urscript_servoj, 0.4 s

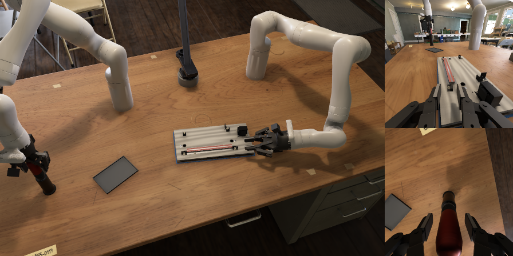R joints -53 34 -13 91 9 56 17, 408 -675 155, 0 0 -100, -34 -94 0, 60. L joints -16 74 -17 81 -48 79 150, 484 104 60, -36 -91 -23, -93 36 0, 30. Camera 1155 -357 1109, -60 20 -77, 31 95 0
servoj([-0.9256, 0.5907, -0.2257, 1.5813, 0.1530, 0.9857, 0.3044]) # right
rq_move(75) # right
servoj([-0.2759, 1.2960, -0.3022, 1.4203, -0.8303, 1.3800, 2.6113]) # left
rq_move(164) # left

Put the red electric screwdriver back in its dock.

servoj([-0.9252, 0.5620, -0.2294, 1.5479, 0.1431, 1.0467, 0.3105]) # right
